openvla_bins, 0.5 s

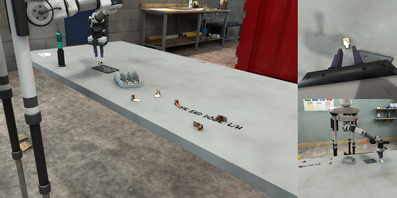R -323 -286 1681, 0 85 52, 96 14 -23, 30. Base. Camera 1210, 4 -92 -38

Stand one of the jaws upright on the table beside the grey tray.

125 134 117 197 140 112 69 128 128 128
